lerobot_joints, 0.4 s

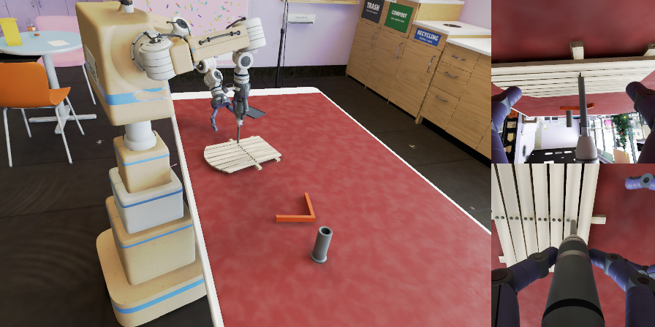R joints 102 4 -112 85 -70 13 81, 405 -97 161, 1 0 -100, 0 100 0, 26, tips 0 -21 145, 0 21 146. L joints 81 15 -125 81 -9 15 -21, 395 -16 73, -3 -72 -70, 100 -5 1, 109, tips 0 63 146, 0 -62 146. Torso joints 527. Base. Camera -244 -1176 758, 45 70 -56, 86 -51 6
{"right_j1.pos": 102.2, "right_j2.pos": 3.6, "right_j3.pos": -111.9, "right_j4.pos": 84.8, "right_j5.pos": -69.8, "right_j6.pos": 12.6, "right_j7.pos": 81.1, "right_grip.pos": 20, "right_thumb_x.pos": 0.0, "right_thumb_y.pos": -21.2, "right_thumb_z.pos": 145.1, "right_index_x.pos": 0.0, "right_index_y.pos": 21.0, "right_index_z.pos": 145.7, "left_j1.pos": 81.1, "left_j2.pos": 15.0, "left_j3.pos": -124.9, "left_j4.pos": 80.7, "left_j5.pos": -9.2, "left_j6.pos": 14.7, "left_j7.pos": -21.4, "left_grip.pos": 87, "left_thumb_x.pos": 0.0, "left_thumb_y.pos": 63.5, "left_thumb_z.pos": 145.8, "left_index_x.pos": 0.0, "left_index_y.pos": -62.3, "left_index_z.pos": 146.3, "t1.pos": 526.9, "forward.pos": 0.0, "left.pos": 0.0, "turn_left.pos": 0.0}

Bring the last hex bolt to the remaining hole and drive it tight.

{"right_j1.pos": 101.5, "right_j2.pos": 3.5, "right_j3.pos": -112.2, "right_j4.pos": 84.7, "right_j5.pos": -69.4, "right_j6.pos": 11.9, "right_j7.pos": 81.1, "right_grip.pos": 8, "right_thumb_x.pos": 0.0, "right_thumb_y.pos": 4.4, "right_thumb_z.pos": 133.3, "right_index_x.pos": 0.0, "right_index_y.pos": -15.7, "right_index_z.pos": 126.8, "left_j1.pos": 81.1, "left_j2.pos": 14.9, "left_j3.pos": -124.9, "left_j4.pos": 80.7, "left_j5.pos": -9.2, "left_j6.pos": 14.7, "left_j7.pos": -21.4, "left_grip.pos": 87, "left_thumb_x.pos": 0.0, "left_thumb_y.pos": 63.6, "left_thumb_z.pos": 145.8, "left_index_x.pos": 0.0, "left_index_y.pos": -62.7, "left_index_z.pos": 146.3, "t1.pos": 526.9, "forward.pos": 0.0, "left.pos": 0.3, "turn_left.pos": 0.0}
